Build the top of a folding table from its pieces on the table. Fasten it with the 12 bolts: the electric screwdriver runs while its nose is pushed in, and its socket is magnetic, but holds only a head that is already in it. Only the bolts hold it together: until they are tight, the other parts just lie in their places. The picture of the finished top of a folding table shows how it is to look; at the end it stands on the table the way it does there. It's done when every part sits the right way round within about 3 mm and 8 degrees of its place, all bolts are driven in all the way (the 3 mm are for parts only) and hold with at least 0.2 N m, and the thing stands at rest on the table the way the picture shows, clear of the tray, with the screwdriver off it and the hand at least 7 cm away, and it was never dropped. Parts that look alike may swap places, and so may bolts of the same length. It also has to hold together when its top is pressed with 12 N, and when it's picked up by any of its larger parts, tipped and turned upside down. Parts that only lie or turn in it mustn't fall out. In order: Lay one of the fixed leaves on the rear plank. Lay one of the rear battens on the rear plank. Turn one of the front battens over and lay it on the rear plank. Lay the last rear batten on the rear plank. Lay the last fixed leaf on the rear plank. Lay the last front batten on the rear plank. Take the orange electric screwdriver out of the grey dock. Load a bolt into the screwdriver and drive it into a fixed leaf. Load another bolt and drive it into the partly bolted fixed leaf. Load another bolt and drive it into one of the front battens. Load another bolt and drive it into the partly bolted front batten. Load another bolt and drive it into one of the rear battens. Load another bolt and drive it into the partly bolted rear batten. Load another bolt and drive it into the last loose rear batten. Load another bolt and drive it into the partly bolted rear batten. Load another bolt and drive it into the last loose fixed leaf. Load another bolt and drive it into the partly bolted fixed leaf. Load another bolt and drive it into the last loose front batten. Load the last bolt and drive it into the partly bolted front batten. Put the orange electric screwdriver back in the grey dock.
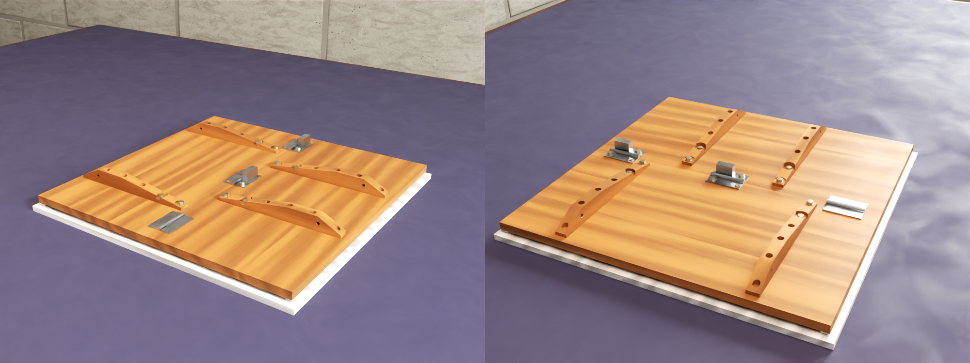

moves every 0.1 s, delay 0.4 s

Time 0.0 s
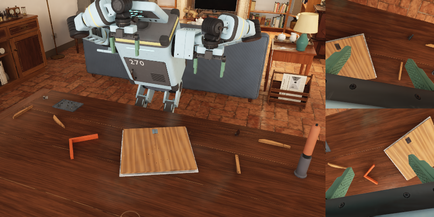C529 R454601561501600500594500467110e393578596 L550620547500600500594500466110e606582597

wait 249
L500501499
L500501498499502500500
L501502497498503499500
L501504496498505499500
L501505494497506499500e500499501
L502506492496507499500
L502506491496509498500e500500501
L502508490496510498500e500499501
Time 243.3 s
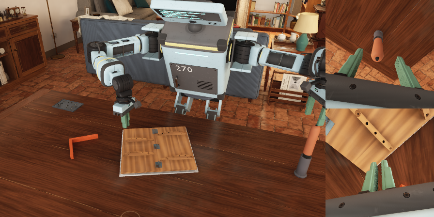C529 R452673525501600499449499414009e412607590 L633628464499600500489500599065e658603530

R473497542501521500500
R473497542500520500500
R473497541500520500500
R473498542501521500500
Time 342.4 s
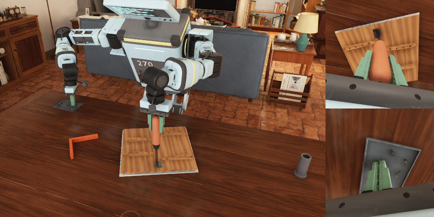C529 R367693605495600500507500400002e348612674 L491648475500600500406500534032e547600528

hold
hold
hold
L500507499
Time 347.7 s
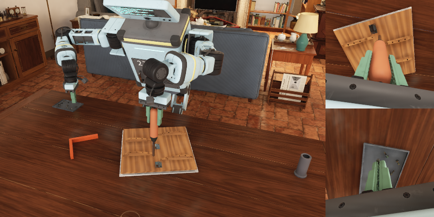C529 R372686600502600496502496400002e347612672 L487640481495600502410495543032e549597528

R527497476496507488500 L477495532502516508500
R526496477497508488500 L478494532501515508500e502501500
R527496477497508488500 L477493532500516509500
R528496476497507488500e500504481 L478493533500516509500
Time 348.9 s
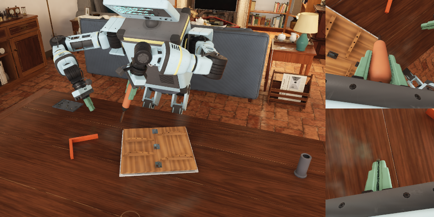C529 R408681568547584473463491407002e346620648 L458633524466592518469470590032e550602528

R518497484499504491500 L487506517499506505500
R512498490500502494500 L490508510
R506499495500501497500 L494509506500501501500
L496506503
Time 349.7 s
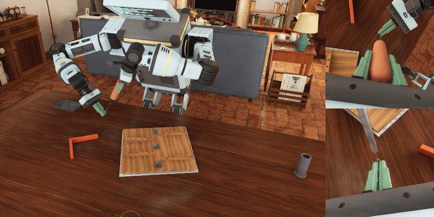C529 R424679553563569465451500413002e349626637 L445636542456587524496471596032e543608528

hold
hold
L500499500
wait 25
L499501500
L497503501
L497504501
L497503501
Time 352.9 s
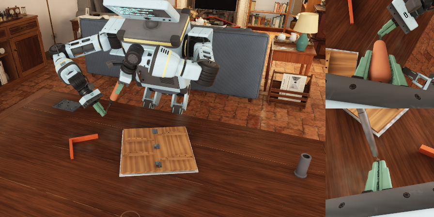C529 R424679553563569465451500413002e349626637 L445637542456587524496471596032e543609528

L498502501
L499501501
L500500501503495499500
L500500500506488497500
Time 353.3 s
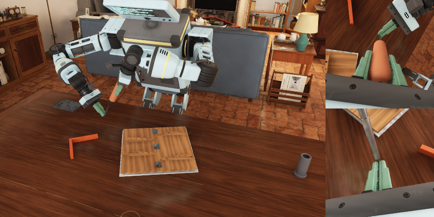C529 R424679553563569465451500413002e349626637 L443639542456587524496471596032e542610528

L500500500508485496500
L499500500508484496500
L499500500508484496500
L500499500508484496500e501495500
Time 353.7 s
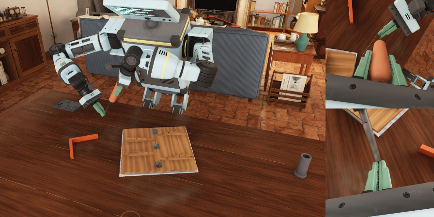C529 R424679553563569465451500413002e349626637 L443640542456587524487467594032e542610528

L500500500508484496500
L500499500508484496500
L500499500508485496500
L500499500507485496500
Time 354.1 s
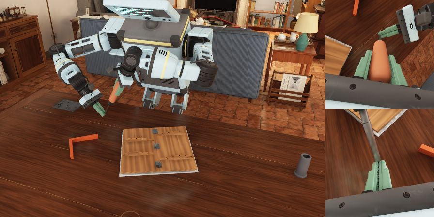C529 R424679553563569464451500413002e349626637 L443640542457587525463458583032e542609528

L500499500507484496500
L500499500508484496500
L500499500508484496500
L500499500507484496500
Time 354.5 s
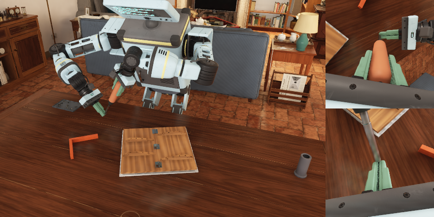C529 R424679553563569465451500413001e349626637 L443640542457587525444453568032e542608528

L500499500507484496500
L500500499508485496500
L500500499505490498500
hold
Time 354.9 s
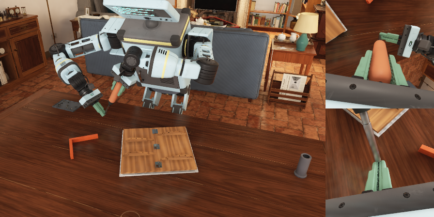C529 R424679553563569465451500413002e349626637 L443640543457587524425451544032e542607528

L500499500
hold
hold
hold
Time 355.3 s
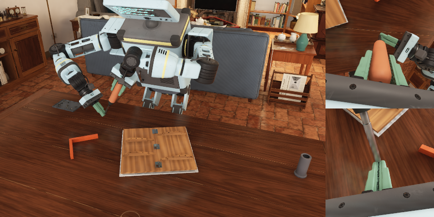C529 R424679553563569465451500413002e349626637 L443640542457587525417451528032e543606528

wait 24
R500500500500500500514
R500500500500500500508
hold
hold
hold
hold
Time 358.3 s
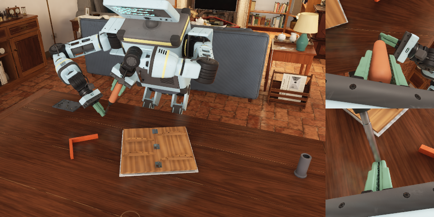C529 R424679553563569465451500413015e349626637 L443640542457587524418451528032e543606528

L501498500
R499499501 L502496499
R495498504502502500500 L504493497
R491497507505505499500 L508491493500500499500
R485498511511511498500 L513491487499500497500
R479499515518518497500 L519492481498500496500
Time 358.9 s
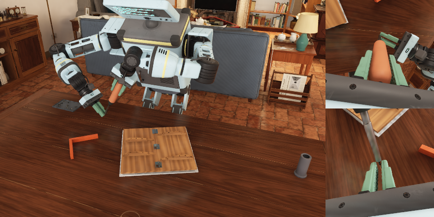C529 R424679553563569465451500413009e349626637 L443640542457587524418451528032e543606528

R476500519523524497500 L523494476497500495500
R473501522526529497500 L526496472497500495500
R471502522526532497500 L526497470497500494500e512490501
R472502522526533498500 L526497469496500494500
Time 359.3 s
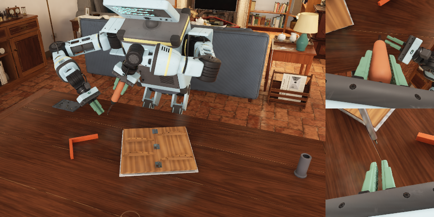C529 R417678558559573466437516424009e347623642 L448636537460589523416455529032e546604528

R471502522525534498500 L526497470496500494500
R471502522524535499500 L526498470496499494500
R471502523523536500500 L526499470496499493500
R471502522521537500500 L526498470496500493500
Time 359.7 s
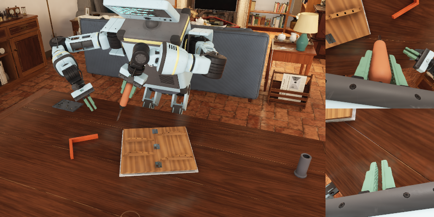C529 R405678568548583472413541472009e346618651 L460635523469593518412464531032e551600528

R471502522520537501500 L526498470496500494500
R471502523519538502500 L526499470497500494500
R471501523517539503500 L526500470497500493500
R472501522516539503500 L525499470496500493500
